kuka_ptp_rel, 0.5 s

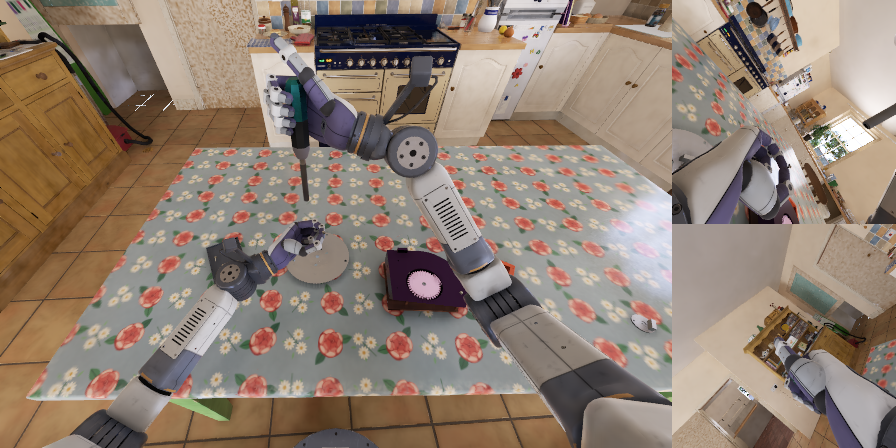R joints 47 12 -33 109 88 -37 61, 474 106 1256, -44 88 17, 89 41 19, 0, tips 67 94 79, 21 43 75, 5 40 72, -11 37 69, -28 40 69. L joints 9 24 -25 99 120 -29 6, 517 21 940, -7 -98 17, -100 8 0, 0, tips 18 -41 106, 19 -53 107, 6 -45 62, -10 -43 56, -22 -42 51. Torso joints 679. Base. Camera 130 0 1391, 68 0 -73, 0 -100 0

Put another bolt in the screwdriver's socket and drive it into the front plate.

R: PTP_REL {A1 -3.36, A2 -0.52, A3 2.76, A4 -4.30, A5 13.27, A6 -6.26, A7 -14.36}
L: PTP_REL {A1 1.60, A2 0.07, A3 0.02, A4 -2.07, A5 1.34, A6 -4.12, A7 -0.18}
